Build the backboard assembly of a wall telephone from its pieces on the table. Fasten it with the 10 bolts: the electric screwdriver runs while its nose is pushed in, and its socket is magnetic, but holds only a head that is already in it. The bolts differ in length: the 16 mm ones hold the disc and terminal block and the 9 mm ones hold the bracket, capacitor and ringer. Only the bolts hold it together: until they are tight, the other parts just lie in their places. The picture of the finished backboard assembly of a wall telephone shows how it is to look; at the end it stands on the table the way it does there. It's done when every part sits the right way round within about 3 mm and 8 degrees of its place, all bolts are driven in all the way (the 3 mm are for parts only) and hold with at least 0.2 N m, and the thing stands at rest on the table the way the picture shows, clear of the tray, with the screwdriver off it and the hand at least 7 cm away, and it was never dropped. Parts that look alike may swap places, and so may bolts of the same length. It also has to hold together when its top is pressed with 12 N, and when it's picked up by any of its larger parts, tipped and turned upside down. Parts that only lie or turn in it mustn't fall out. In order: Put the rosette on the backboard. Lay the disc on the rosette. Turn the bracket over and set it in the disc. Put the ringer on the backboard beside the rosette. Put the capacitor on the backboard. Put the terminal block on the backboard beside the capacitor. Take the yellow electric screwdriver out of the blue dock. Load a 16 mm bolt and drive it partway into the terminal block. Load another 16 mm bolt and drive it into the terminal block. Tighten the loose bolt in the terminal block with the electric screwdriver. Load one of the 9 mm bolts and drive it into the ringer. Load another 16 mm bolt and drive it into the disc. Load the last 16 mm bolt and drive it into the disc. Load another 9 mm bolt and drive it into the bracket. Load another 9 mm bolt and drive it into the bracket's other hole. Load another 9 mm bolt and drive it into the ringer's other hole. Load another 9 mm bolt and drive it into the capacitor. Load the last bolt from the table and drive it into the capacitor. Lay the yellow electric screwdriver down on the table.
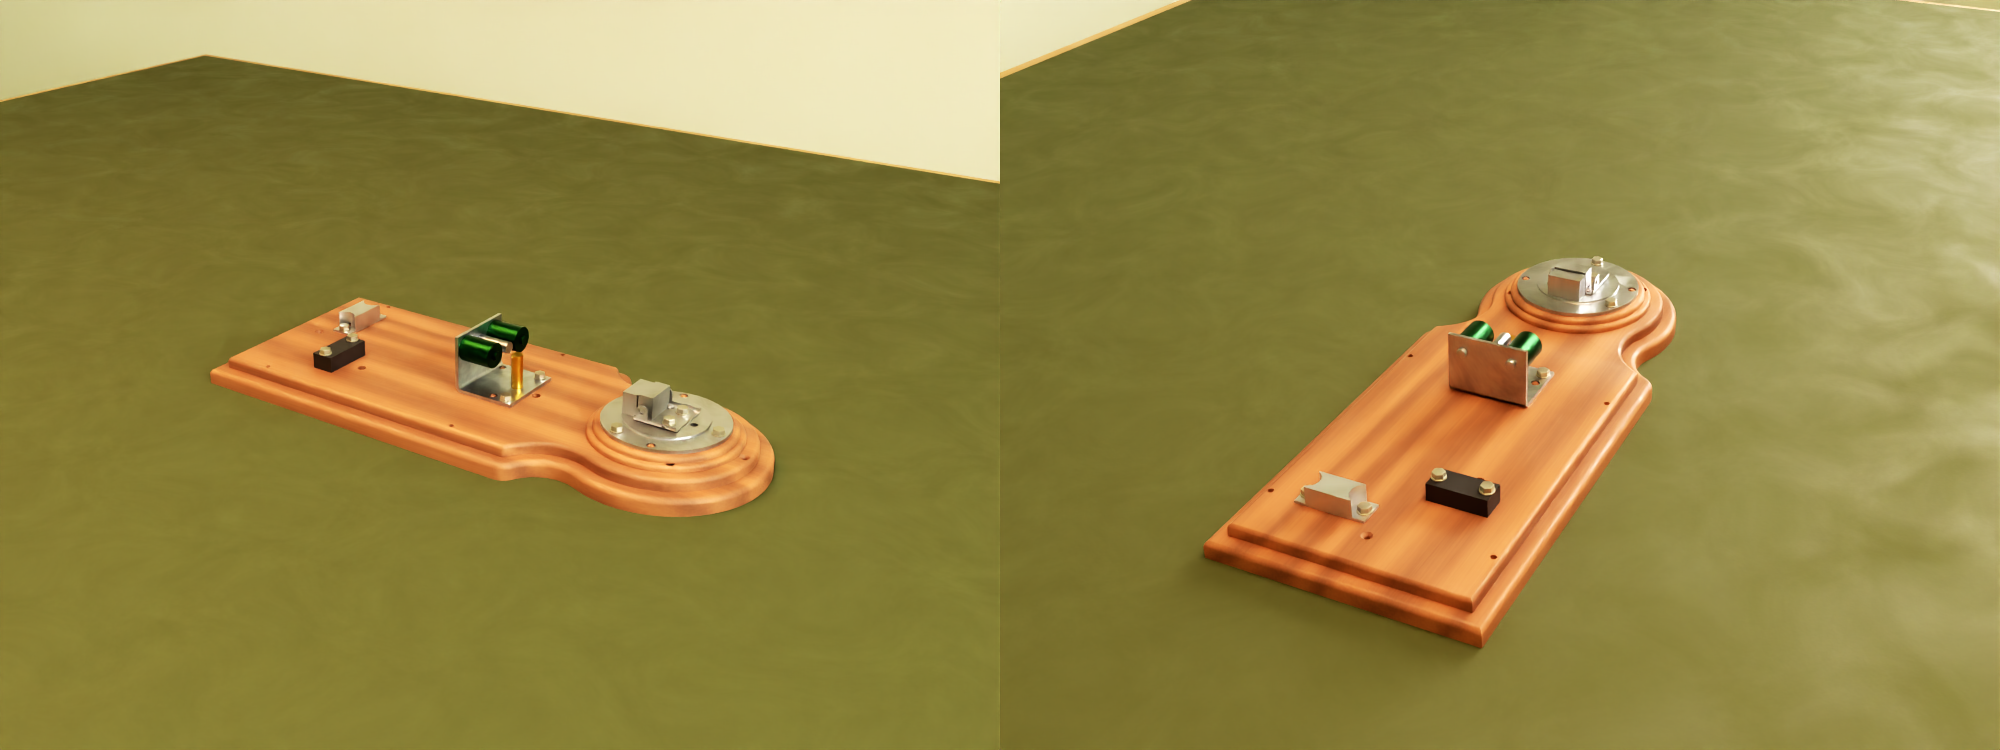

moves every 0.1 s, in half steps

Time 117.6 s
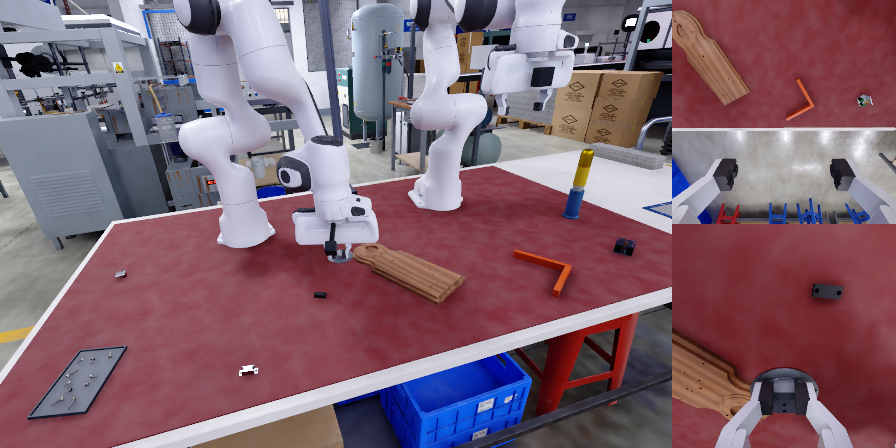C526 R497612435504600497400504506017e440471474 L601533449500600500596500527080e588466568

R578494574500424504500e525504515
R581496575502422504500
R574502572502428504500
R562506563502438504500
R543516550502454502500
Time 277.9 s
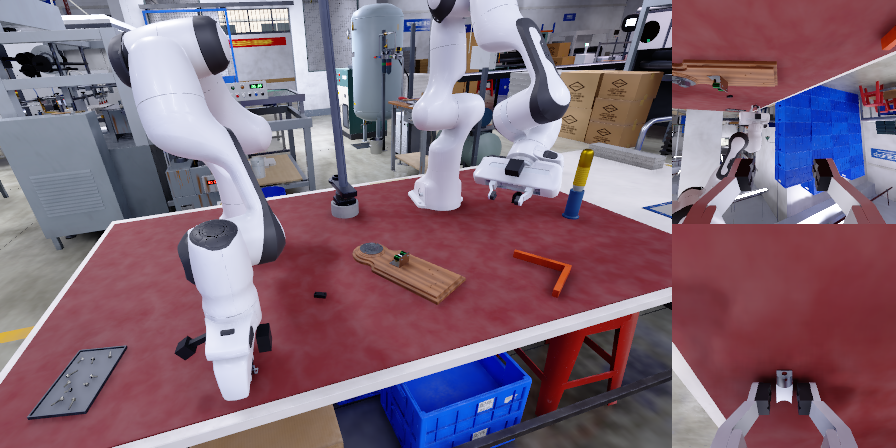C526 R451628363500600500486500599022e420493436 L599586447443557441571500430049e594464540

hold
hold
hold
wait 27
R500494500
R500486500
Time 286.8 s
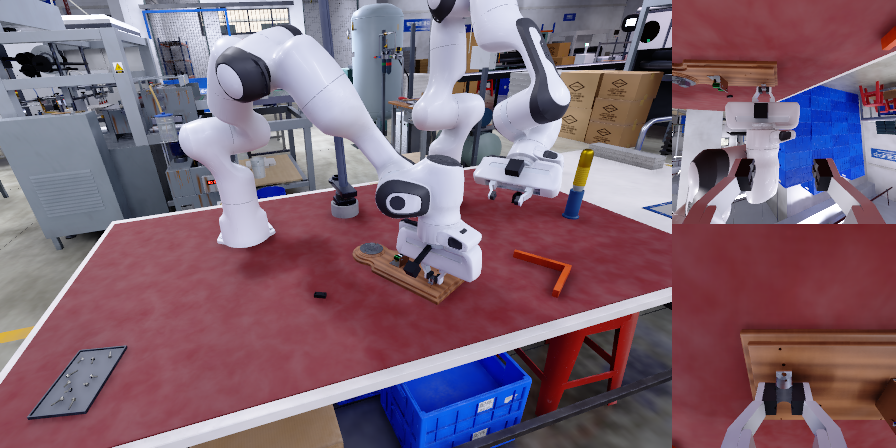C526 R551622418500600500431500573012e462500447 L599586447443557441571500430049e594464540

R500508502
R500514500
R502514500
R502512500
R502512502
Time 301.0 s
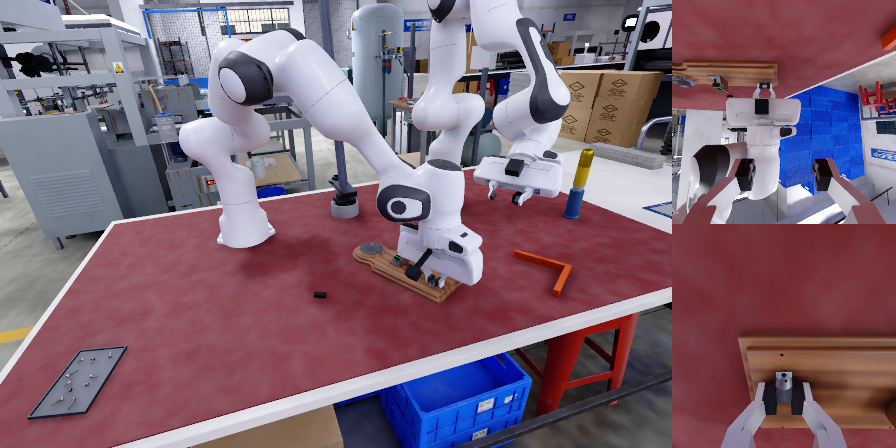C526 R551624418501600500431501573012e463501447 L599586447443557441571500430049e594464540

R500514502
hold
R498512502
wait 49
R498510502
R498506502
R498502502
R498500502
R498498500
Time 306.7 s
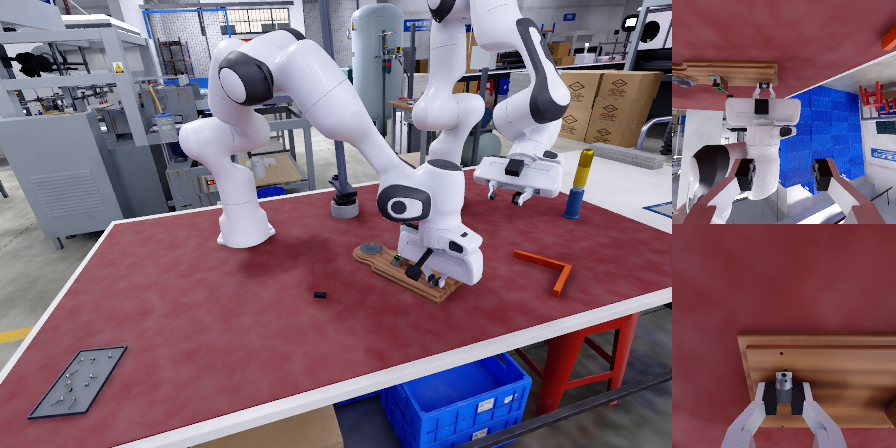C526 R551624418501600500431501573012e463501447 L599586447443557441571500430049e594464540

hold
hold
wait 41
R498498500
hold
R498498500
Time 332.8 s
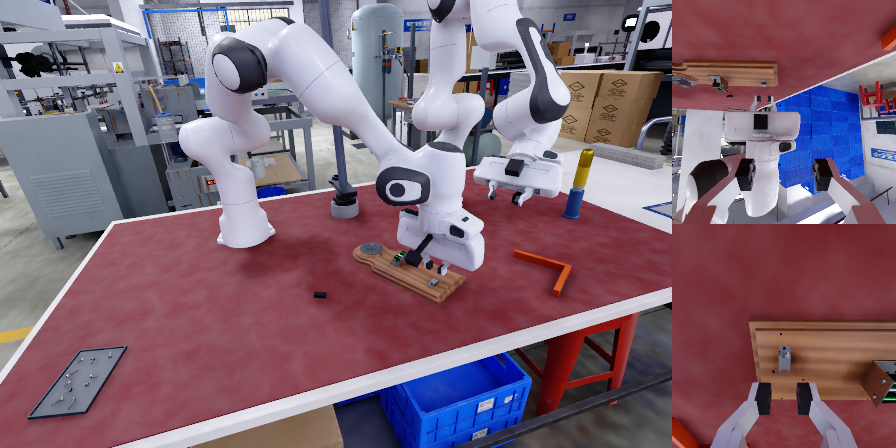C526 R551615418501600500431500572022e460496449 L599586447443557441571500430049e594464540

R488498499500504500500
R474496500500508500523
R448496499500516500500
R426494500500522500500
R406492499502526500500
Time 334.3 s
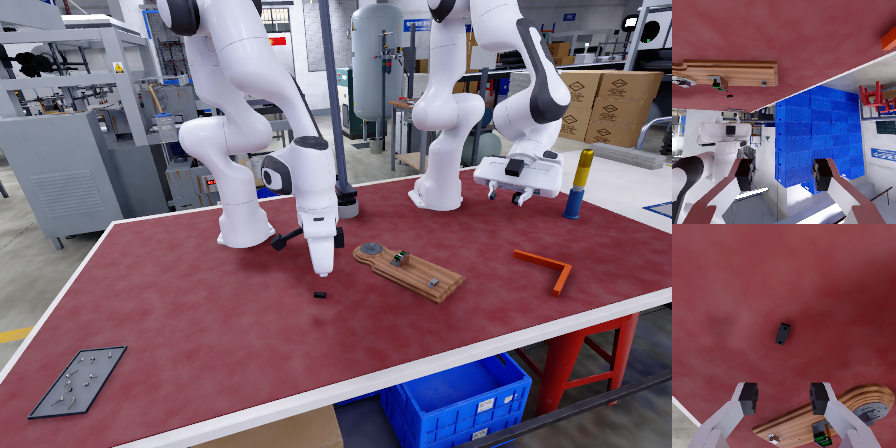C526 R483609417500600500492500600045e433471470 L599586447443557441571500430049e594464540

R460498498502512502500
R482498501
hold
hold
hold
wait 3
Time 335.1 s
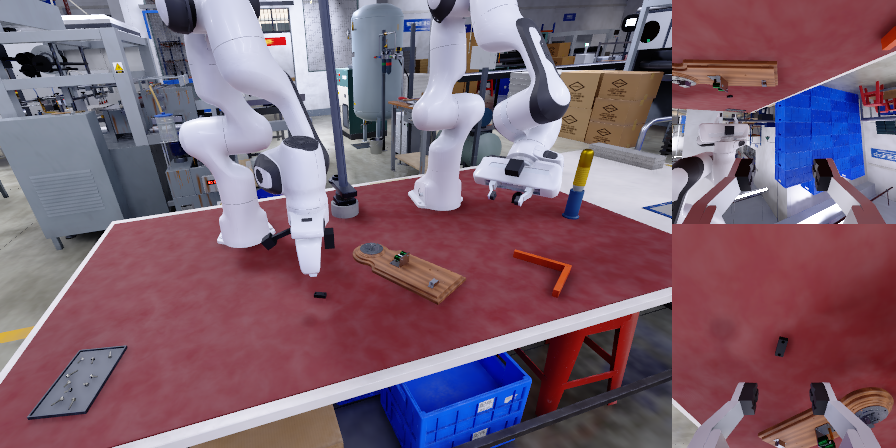C526 R480608417500600500496500600045e432470472 L599586447443557441571500430049e594464540

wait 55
R500504500500502500500
R502516500498510500500
R506530498498518500477
R510544497498526500500
R510550495498530500500
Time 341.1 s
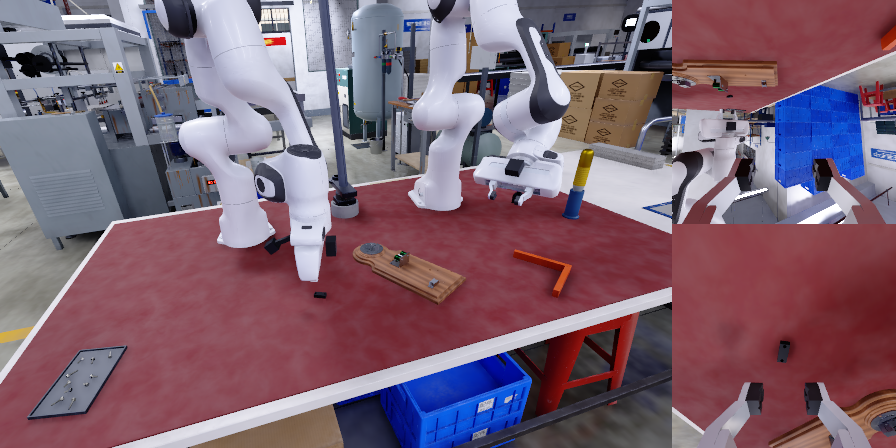C526 R481614417499600499508501600028e434472466 L599586447443557441572500430049e594464540

R508544498500526500500
R508528498500518500500
R504514500
hold
hold
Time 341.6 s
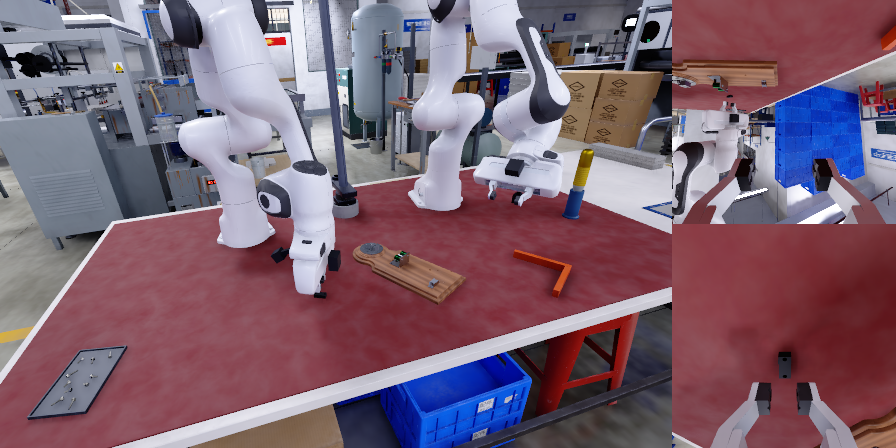C526 R482621416499600499522501598022e438477459 L599586447443557441571500430049e594464540

hold
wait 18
R500502500
R500508500500502500500
R500514500
R500520500502500498500
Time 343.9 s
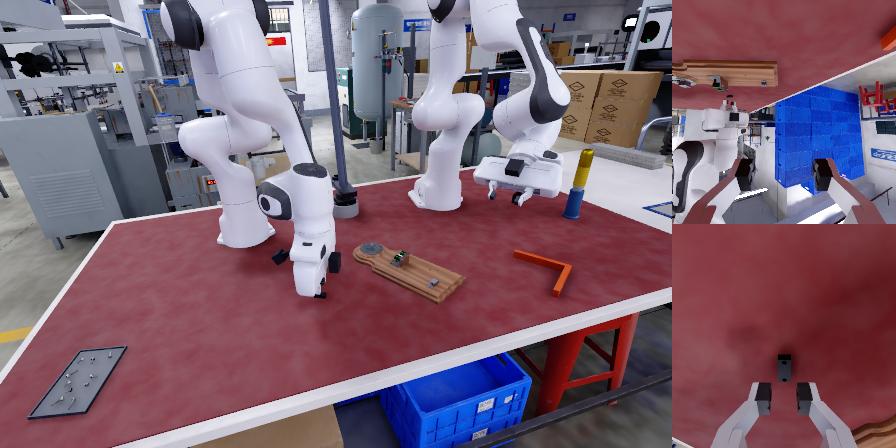C526 R482623416499600499522501597022e439477458 L599586447443557441571500430049e594464540

R500524500
R500526500
R500522502
R500514500
hold
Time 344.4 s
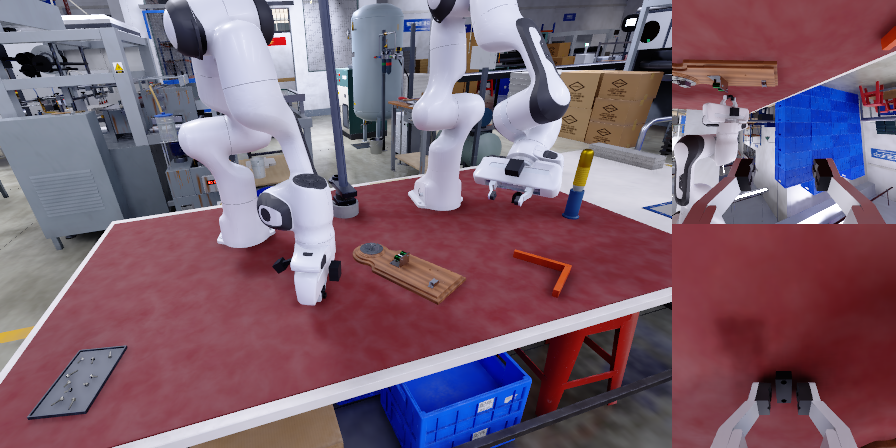C526 R482628416500600500522500598022e441481454 L599586447443557441571500430049e594464540

R500502498
R500502500500502500479
hold
hold
hold
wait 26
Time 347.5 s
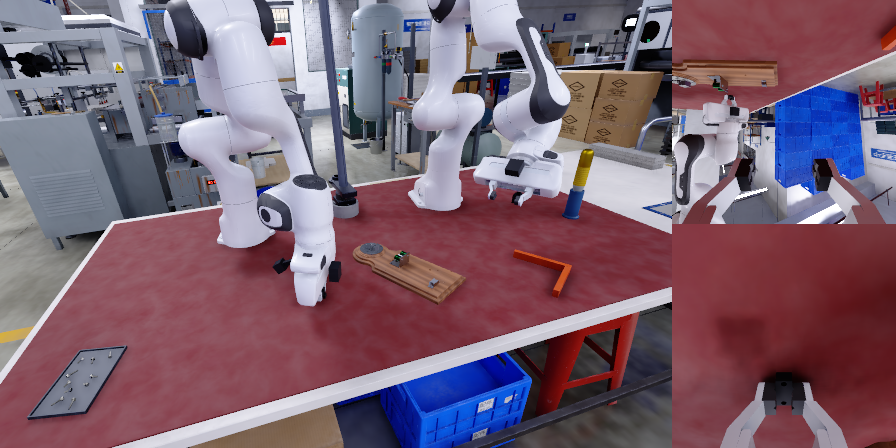C526 R482628416500600500523500597012e441481454 L599586447443557441571500430049e594464540

R500494500
R500486500
R502472500500498500500
R506460502
R522454505500492500500
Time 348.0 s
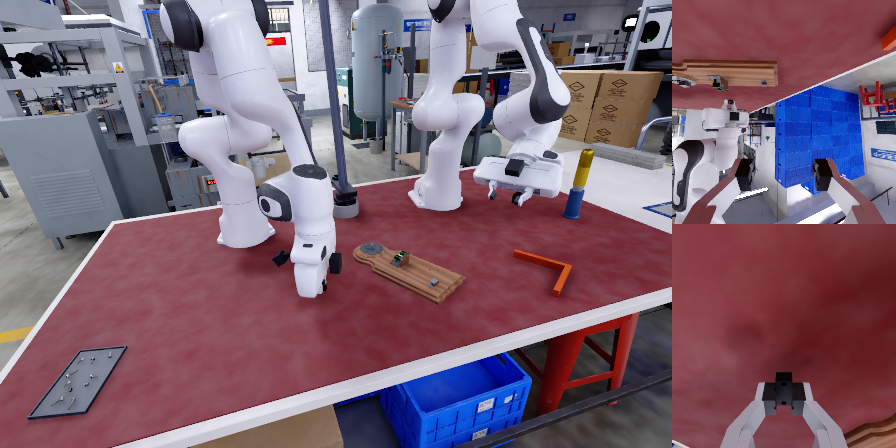C526 R483622417500600500522500598012e439478457 L599586447443557441571500430049e594464540

R543456508500484500500
R567470512500474500500
R585484515500466500500
R599494520500462500500
R605496518500460500500
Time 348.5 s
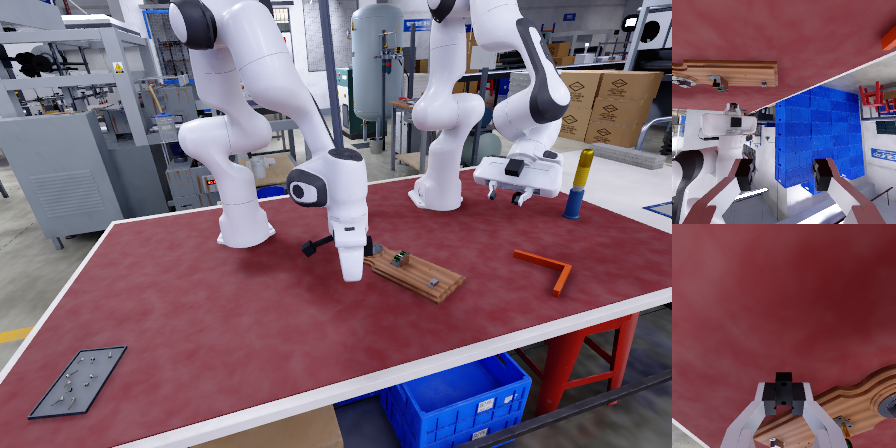C526 R504616421500600500493500600012e441477460 L599586447443557441571500430049e594464540

R607496520500460500500
R607492520500460498500
R607490520500458498500
R605492520500460498500
R605492520500460498500
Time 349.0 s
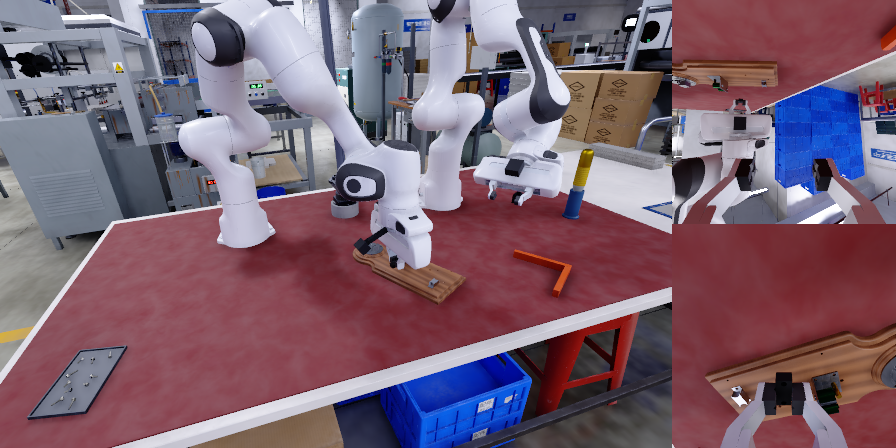C526 R529615425500600501460499592012e451484456 L599586447443557441572500430049e594464540

R605490520498460498500
R597496518498462498500
R585506519500468498500
R561520513500478498500
R539528508498486498500
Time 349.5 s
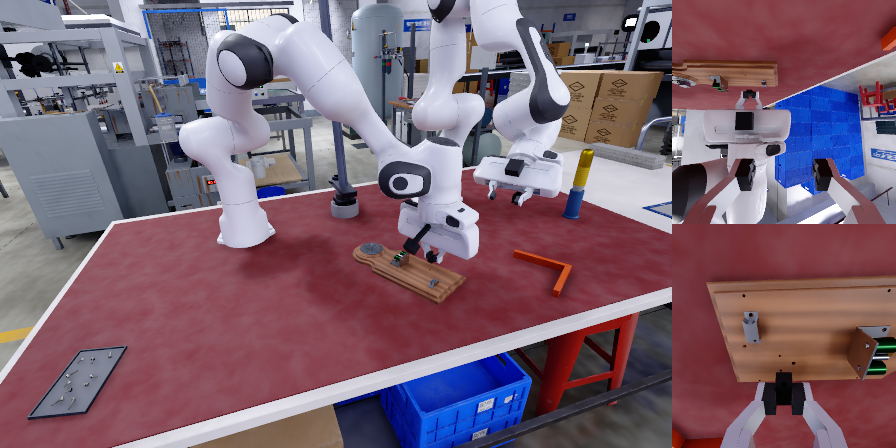C526 R553615430500600501434500575012e461494452 L599586447443557441571500430049e594464540

R518532503
R504530500500498500500
R498522498
R498512500
hold
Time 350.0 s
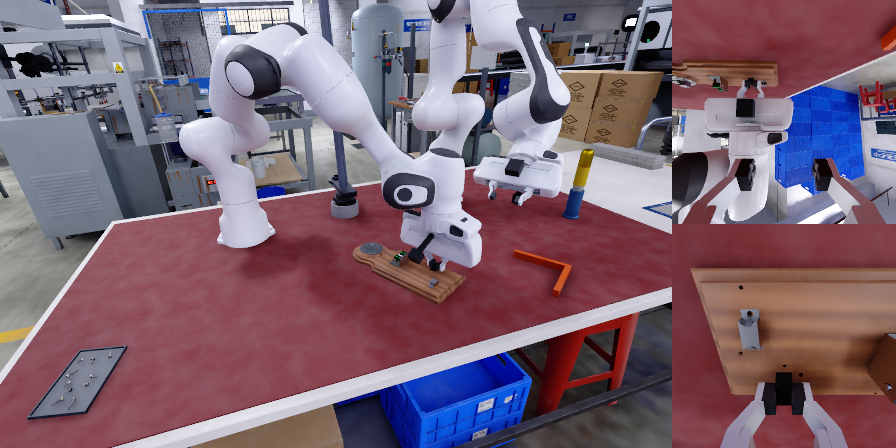C526 R555622431500600500431500573012e465499451 L599586447443557441571500430049e594464540

R500500502
hold
R500500500
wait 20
R500504500
R500506500
R502508500
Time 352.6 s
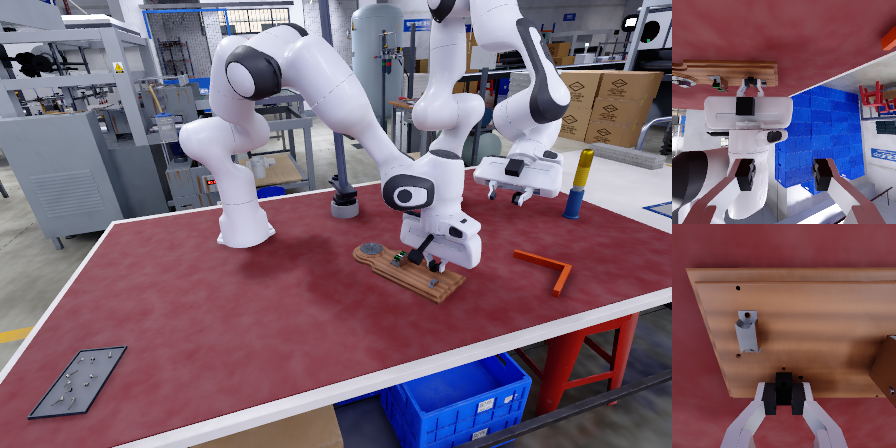C526 R555622431500600500431500573012e465499451 L599586447443557441571500430049e594464540

R502506500
R500506500
hold
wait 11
R500502502
R500506502
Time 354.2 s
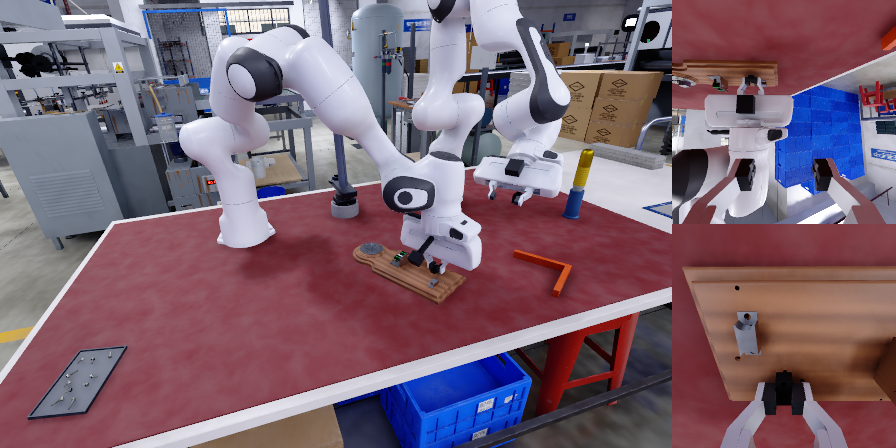C526 R555623431500600500431500573012e466500450 L599586447443557441571500430049e594464540

R500508502
R500510502
R500508502
R498510502
R498512502
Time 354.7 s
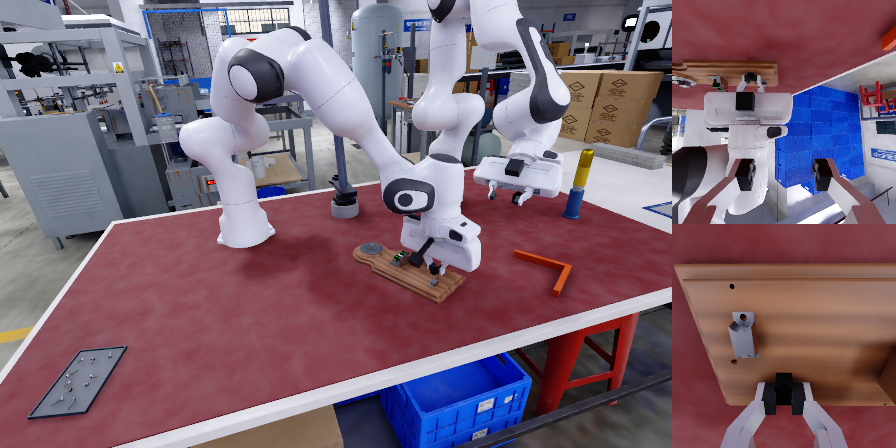C526 R555625431500600500431500573012e466500450 L599586447443557441571500430049e594464540

hold
R498510502
hold
R498508502
hold
R498510502
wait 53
R498508502
hold
R498506502
hold
R498506502500500500515
R498506502500500500510
hold
hold
R500500500
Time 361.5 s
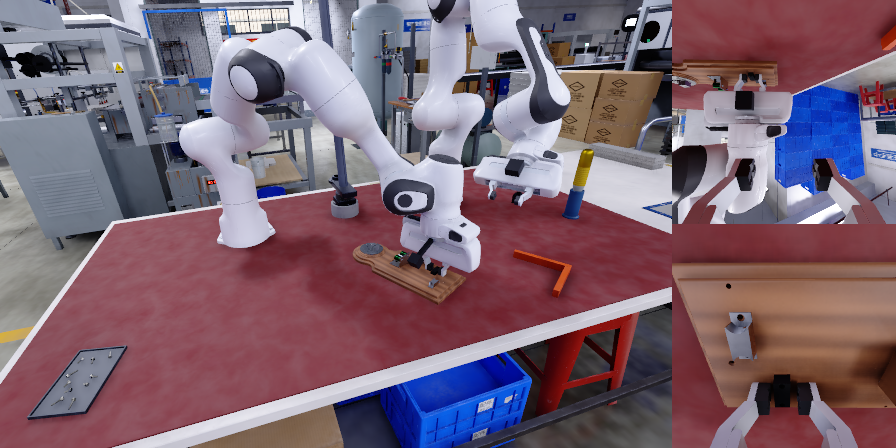C526 R555625431500600500431500573022e466501450 L599586447443557441571500430049e594464540

R500498500
R500492500
R500482500
R500472500
R500466500
R500464500
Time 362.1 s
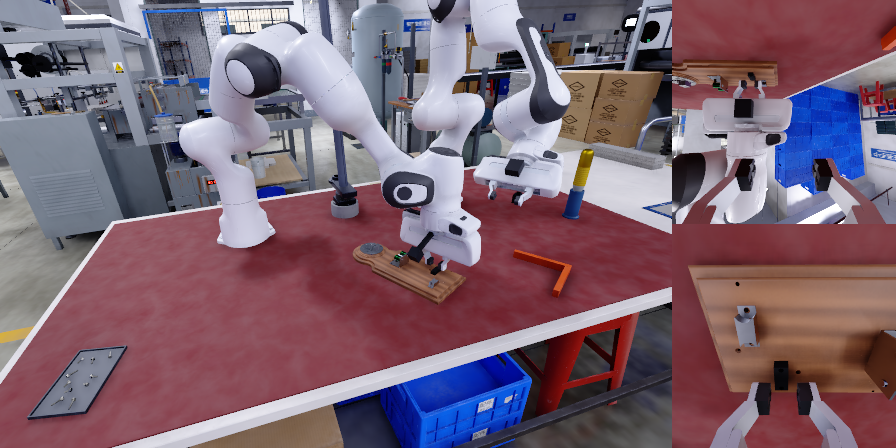C526 R555620431500600500431500573022e465497452 L599586447443557441571500430049e594464540

R502468500
R500478500
R500488500
hold
R500500500
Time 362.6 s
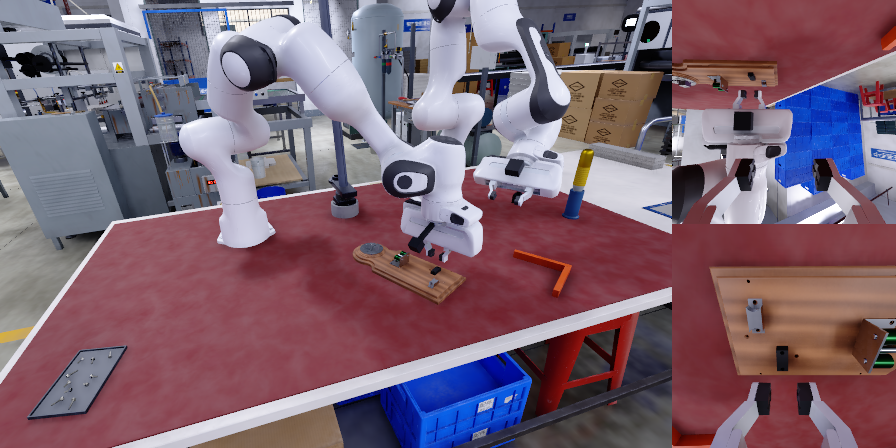C526 R555615431500600500431500573022e463495453 L599586447443557441571500430049e594464540

hold
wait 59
R494498498 L504502500502500500500
R484496497 L512504503510500497500
R467492492 L527506510522502495513
R449488487 L545508517535506490500
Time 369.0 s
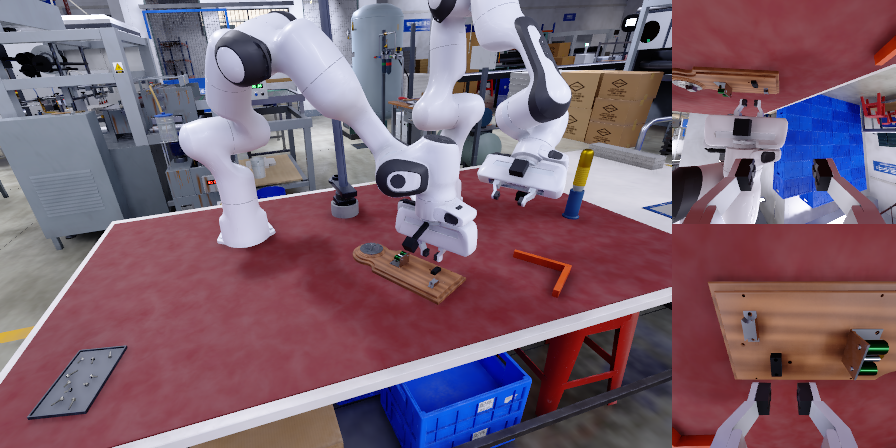C526 R550614430501600500431501573022e461493453 L603587449444565449571506430056e594464540

R429486480 L565512522549506483500
R413484479 L576512526559506479500
R403480480 L580512529563506474500
R403480480 L584516533566506470500
R405480479 L586518537566506468500
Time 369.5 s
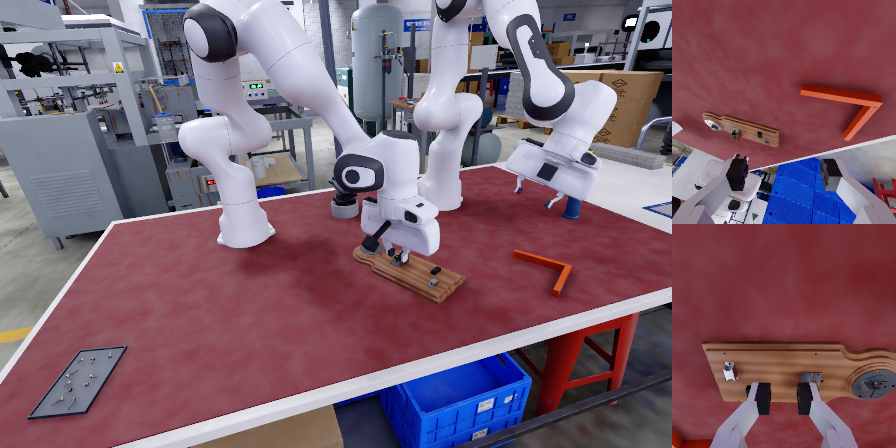C526 R527609425501600499431501573022e447482457 L624590456459591495571529436062e597465536

R401480480 L587516541564504466500
R399478478 L583514543562504464500
R402478476 L581516545560504462500
R404478475 L579516548560504460500
R400478476 L581514549560506456500
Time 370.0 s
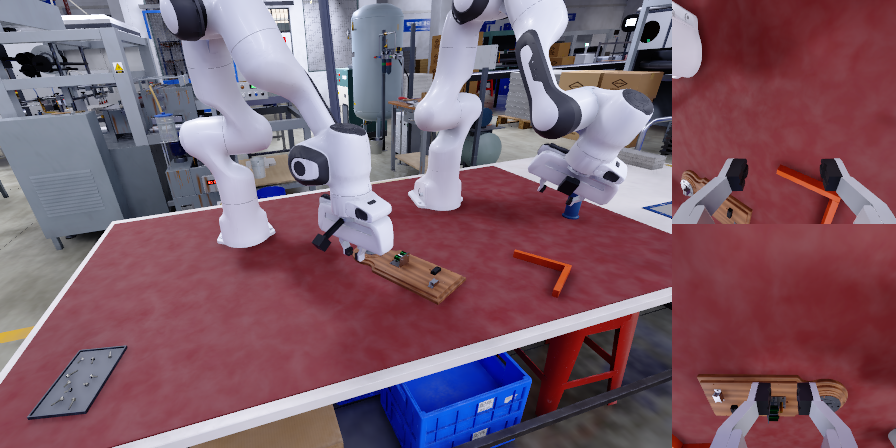C526 R504604419501600499431501573022e435472467 L644594467485590542579536451062e605469524

R400478476 L581514549559508454500
R403478478 L579514550557510453500
R403478478 L575512552555510453500e516538429
R398478476500500502500 L573510558555512451500
R403480478 L574508560555514449500
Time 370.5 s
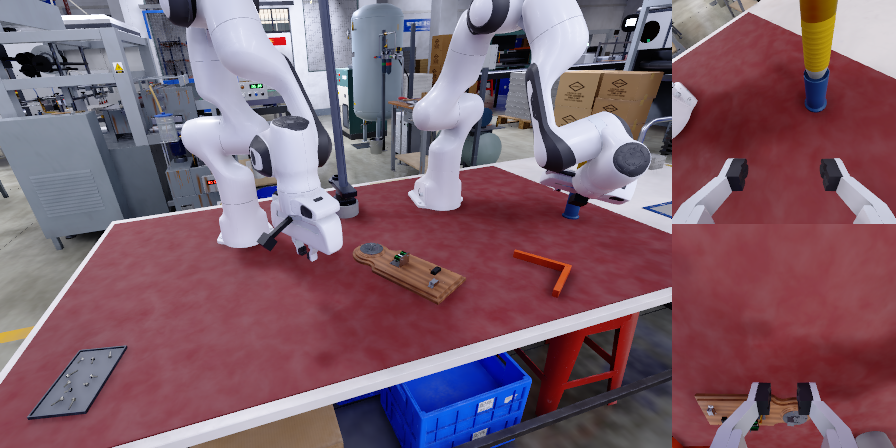C526 R475598413501600499431501572022e430466482 L666597483524552582590520461062e611477507

R415482483 L571508558553518449500
R433486488 L565506554549518451500
R455488491 L559506551543518455500
R474492494 L548506541534516464500
L532506526525512477500
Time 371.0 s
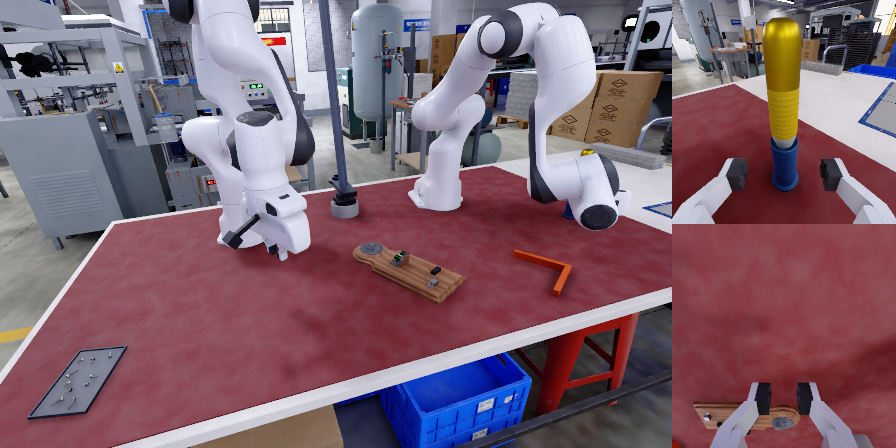C526 R462595410501600499431501572022e429465489 L681598494546509588588502453062e614491491

R498500498 L515502515515506487500
L504502506
R500500500 L500500502
L500500500500502500500
hold
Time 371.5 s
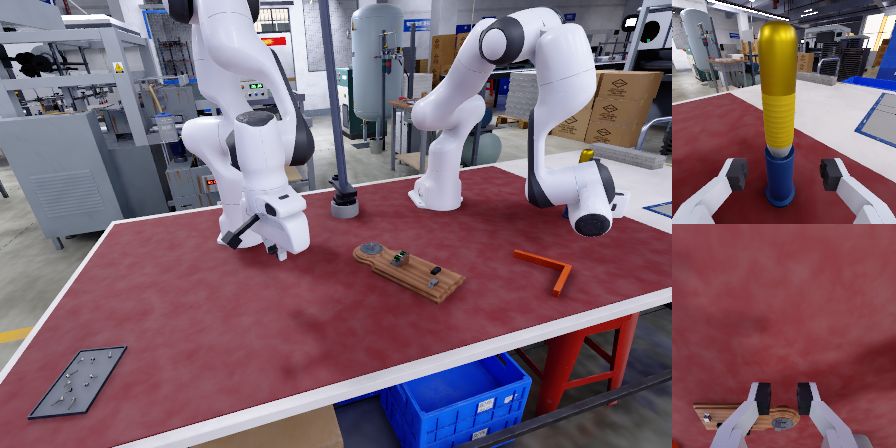C526 R461595410500600499431501573022e429465489 L683599496549500587587500451062e614494489

hold
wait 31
L502500506
L505500512
L509502522
L514502527502500500500
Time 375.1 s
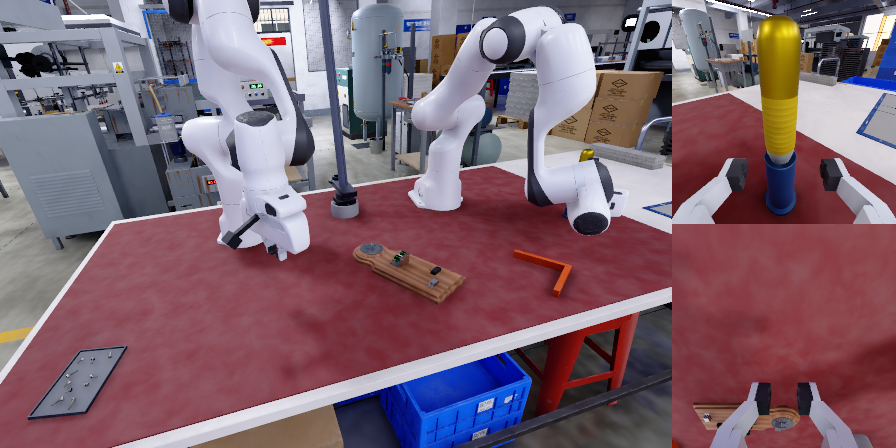C526 R461595410500600500431501573022e429465489 L685599500549500587587500451062e615493489

L516502535
L516500537
L514500531
L509500523
L505500516
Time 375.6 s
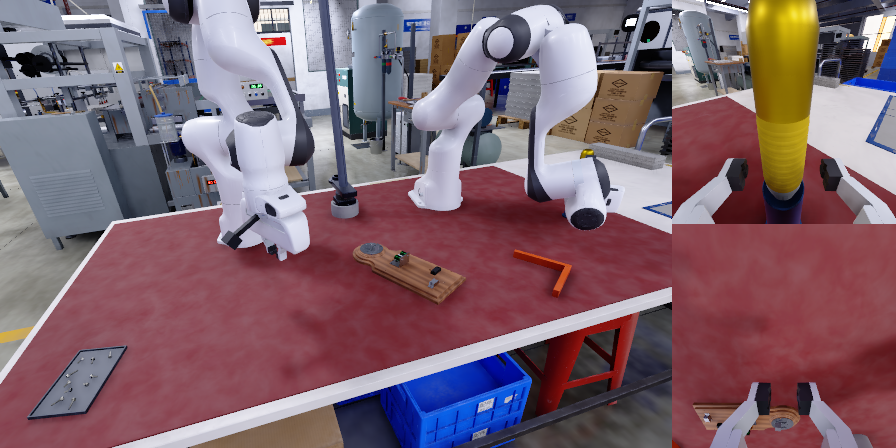C526 R461595410500600499431501573022e429465489 L688599507549499587587500451062e617493491

L505500510
hold
hold
L500500500500500500460
L500500500500500500460
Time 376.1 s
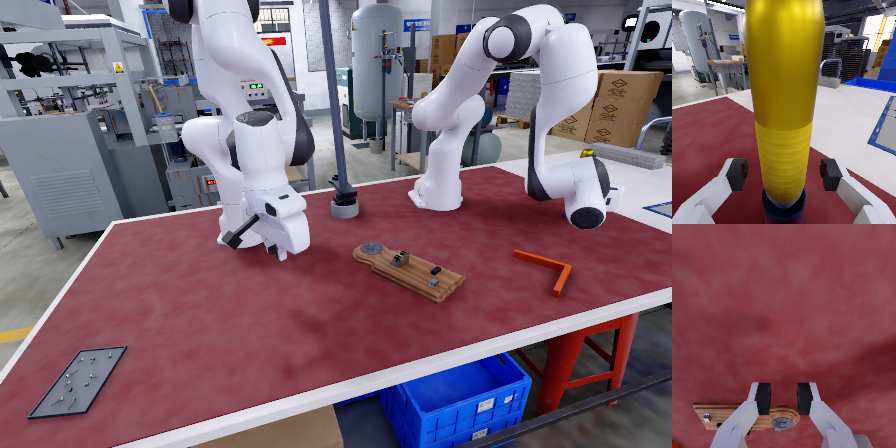C526 R461595410500600500431501573022e429465489 L689599508549499587587500451059e617492491

L500500500500500500460
L500500500500500500460
L500500500500500500463
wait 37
R494502496500504500500 L500494500
R483504491500508500487 L500486500
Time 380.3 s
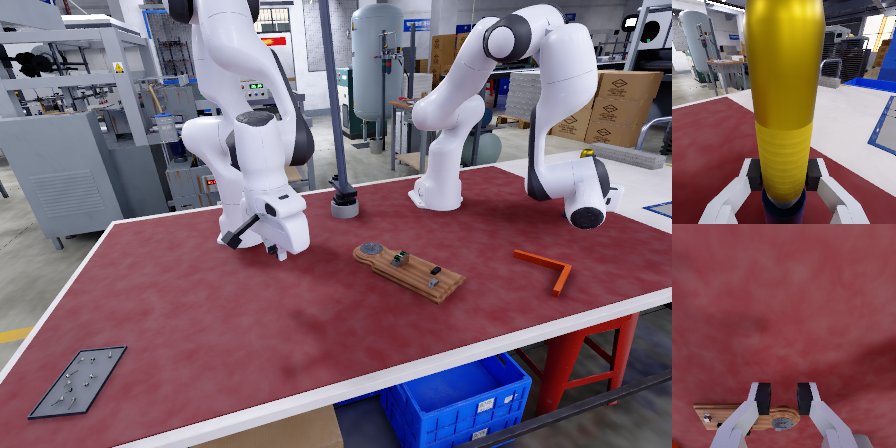C526 R461595409500600499432501573022e428465489 L689599508549499587587500451034e617492491

R467508482500516500500 L500468500
R450510469500524500500 L500448500
R433514458500532500500 L502430498
R419520453500538500500 L502422498
R411522449500544500500 L500422498500498500500
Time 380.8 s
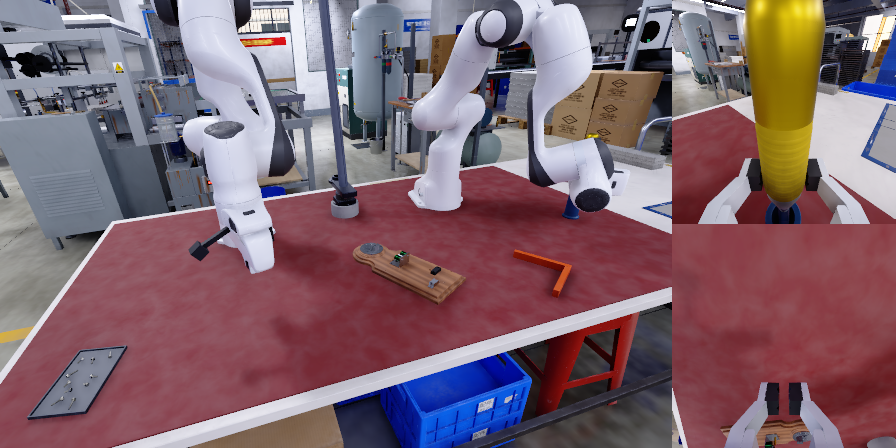C526 R447598401500600500451500587008e424466480 L689585508550500587587500450034e613483500

R409520447500544500500 L496428496
R411518445500544500500 L487438487502492500500
R411520447500544500500 L474450473502484498500
R413522449500544500500 L455468455500476498500
R415520453498542502500 L439484441500468498500
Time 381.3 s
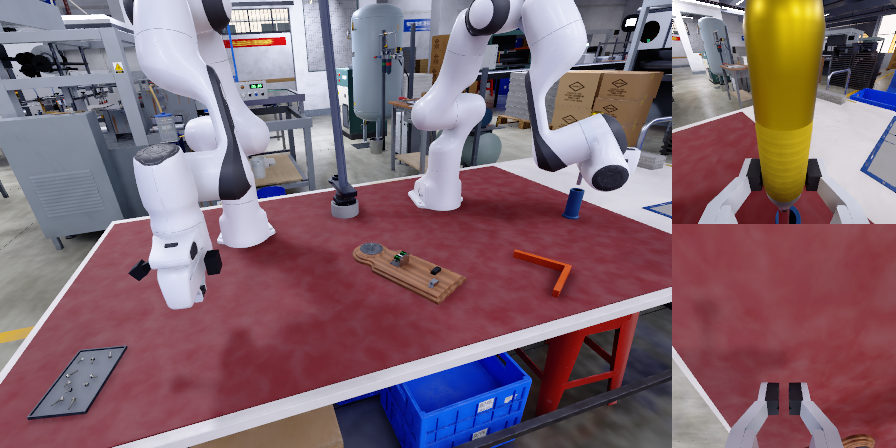C526 R423603387501600501491499600008e415470467 L683570503540500592592500460034e609477506

R413520453498540502500 L428496430502460500500
R409522449498542500500 L421502424502456500500
R405524447500544500500 L418504425502456500500
R407522447500544500500 L414502425500456500500
R407522447498542500500 L412504425500456500500
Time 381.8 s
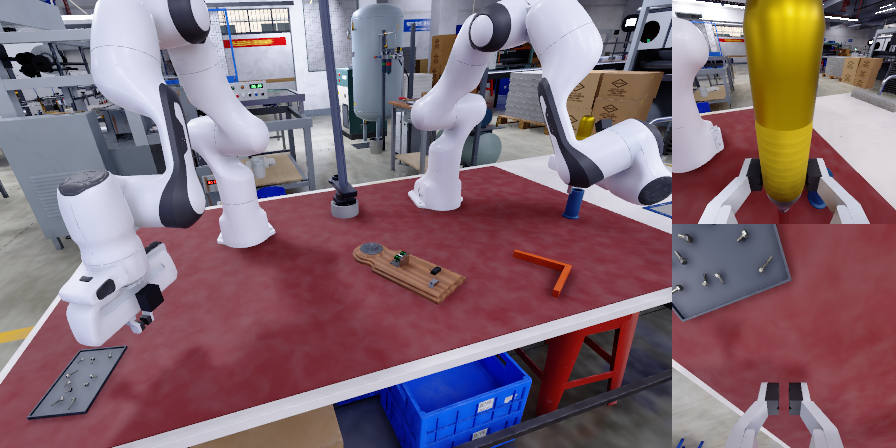C526 R399609373500600501530499595008e406477455 L663570484504500600600500496034e609487493

R409524449498544500500 L414506427502456500500
R417522455500540500500 L416506435502456500500
R430516460500534502500 L416502441502458500500
R446512469498526502500 L415500443500458500500
R467508478498518500500 L410502439500456502500
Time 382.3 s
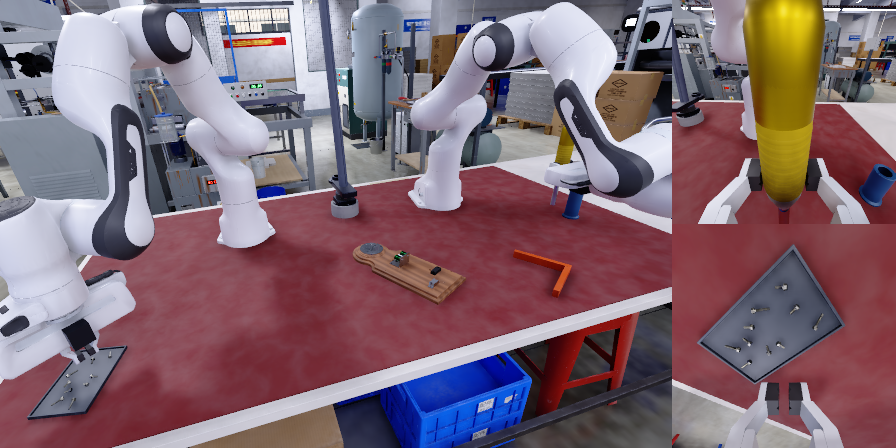C526 R378614362500600501560499580008e400486446 L640570467467500594594499533034e609497484

R481504487 L406504439500454502500
L403506444500454500500
R500500500500500502500 L401506448500454500500
R502500500 L399504450500456500500
L397502452500454500500
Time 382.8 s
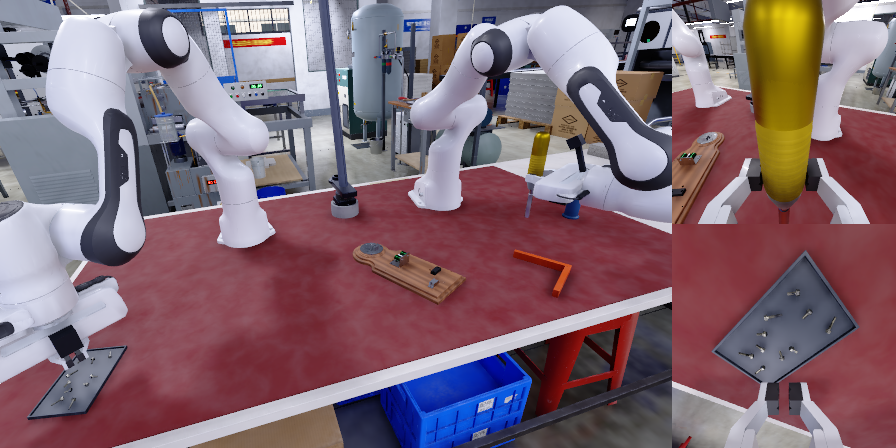C526 R376615360500600500563500577008e399487445 L614572452434500575575499566034e607498483

L395500456500454500500
L398500462498454500500
L398502466498454500500
L400502466500454498500e468458534
L402504468500458498500
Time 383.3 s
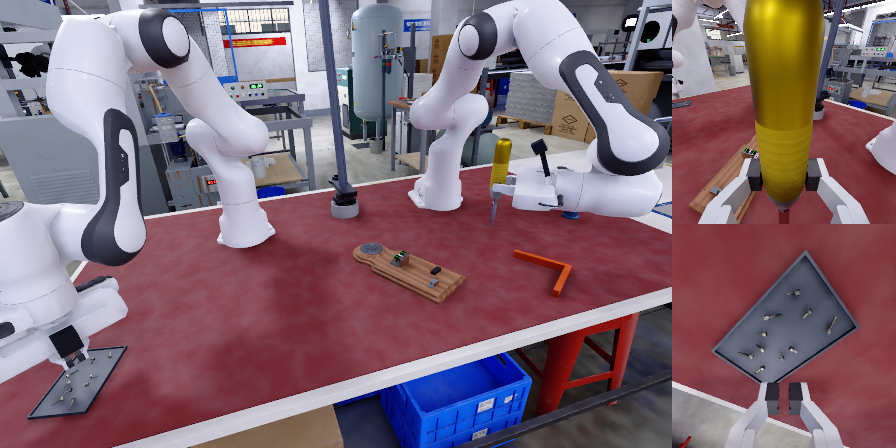C526 R376615360500600500563500578008e399487445 L587572442410500544544499590034e600489490

L400504470500458498500
L396504472500456498500
L398502474500458498500
L409502477500462498500
L433502484500468498500
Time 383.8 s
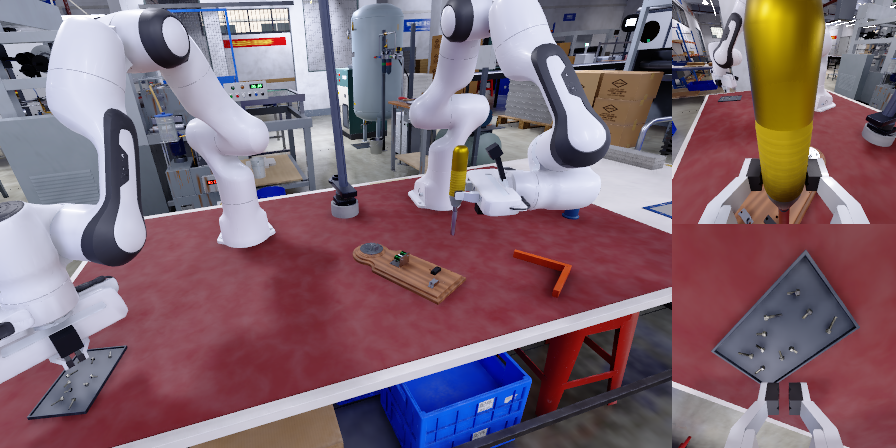C526 R376615360500600500563500578008e399487445 L563573436401500513513500599034e593479500

L455502491500478498500
L478502493500488500500
hold
hold
L500500500
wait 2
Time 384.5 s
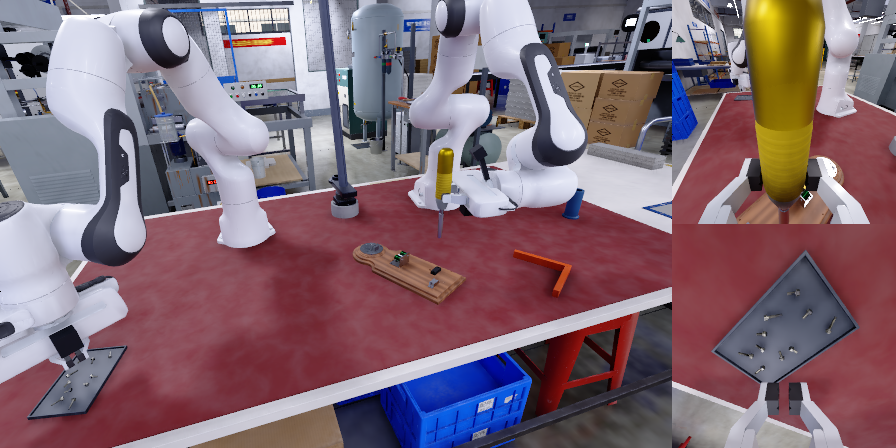C526 R376615360500600500563500578008e399487445 L554573434400500499499500600034e591477503

hold
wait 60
R498500500500494500500
R498502502500484500500
R494506504500468500500
R490508507500454498500
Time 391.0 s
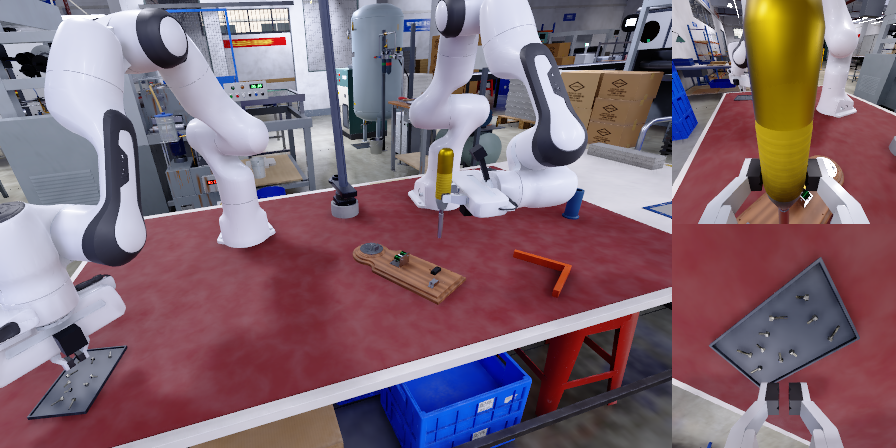C526 R375616361500600500549500587008e398487445 L554573434400500499499500600034e591477503

R486508509500442498500
R488508509500436500500
R488508509500434500500
R486508509500434500500
R484508509498434500500
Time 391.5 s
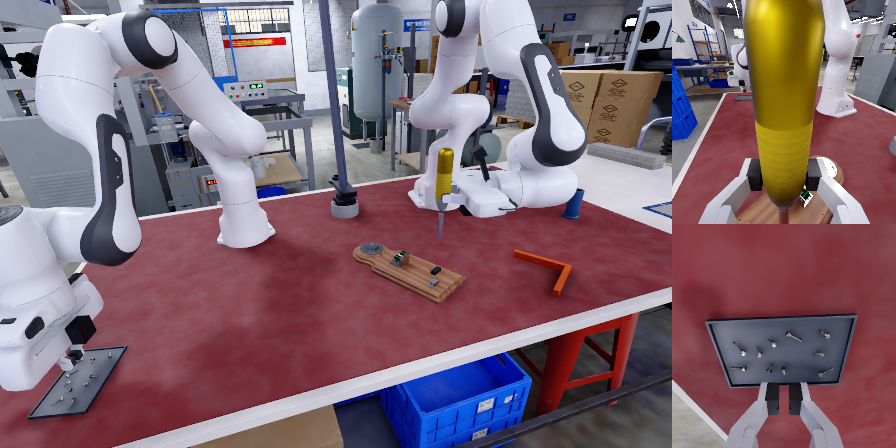C526 R372618363500600500490500600008e392488446 L554573434400500499499500600034e591477503

R486510509500434498500
R484512509500432498500
R484512509500430500500
R484510509500430500500
R486510509500434500500
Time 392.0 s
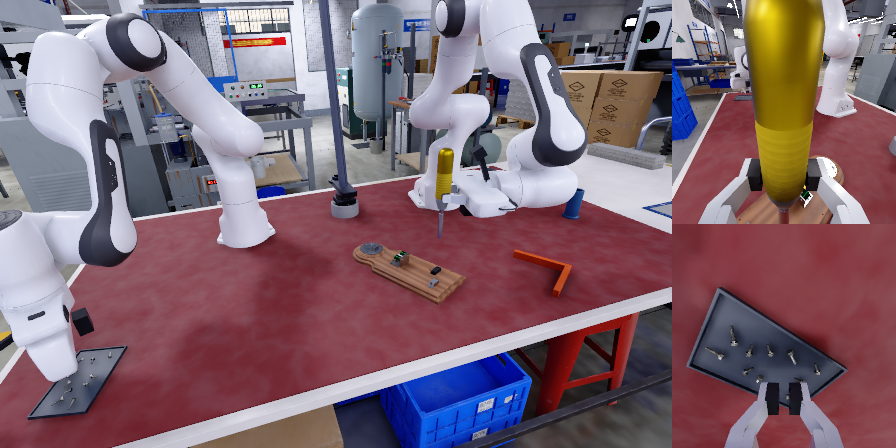C526 R368621365500600500432500573008e385490448 L554573434400500499499500600034e591477503

R486512509500440500500
R490512509500446500500
R490510507500460498500
R496508504500474498500
R498508502500486500500
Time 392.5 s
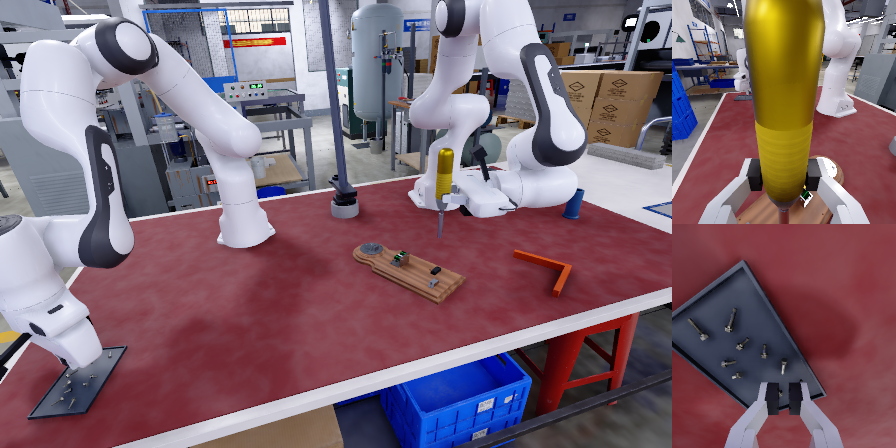C526 R366623367500600500410500543008e380492450 L554573434400500499499500600034e591477503

R500504500
hold
hold
R500500500
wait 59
R500502500500506500500
R500506498500510500500
